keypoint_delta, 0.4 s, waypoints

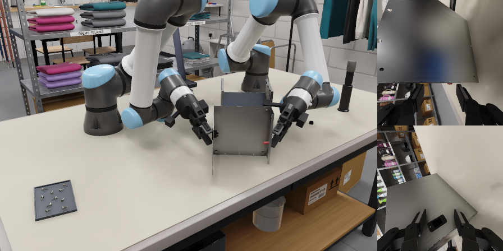R 54 439 962, 45 44 -78, 4 86 50, 54. L 267 439 946, -57 43 -70, 4 87 50, 62. Camera 521, 0 39 92, 100 0 0

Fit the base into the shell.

R508501498501497499501504504 L490502499496494500496502504
